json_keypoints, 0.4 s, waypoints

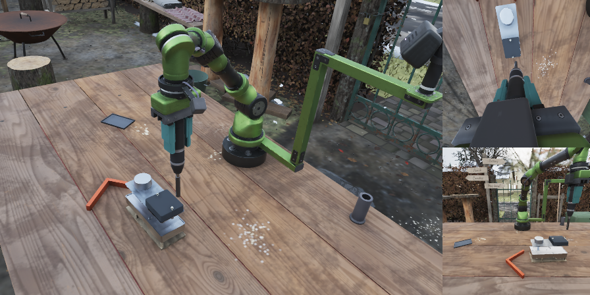R 427 218 326, -1 2 -100, -99 -11 1, 33. Camera 760 763 756, -53 -63 -56, -79 60 7
{"arm": {"points": [428.0, 216.0, 445.8, 452.8, 221.2, 325.5, 400.5, 215.2, 326.0]}}

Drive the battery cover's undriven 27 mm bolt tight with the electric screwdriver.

{"arm": {"points": [436.0, 210.2, 418.4, 456.6, 211.9, 298.3, 414.0, 209.0, 298.6]}}
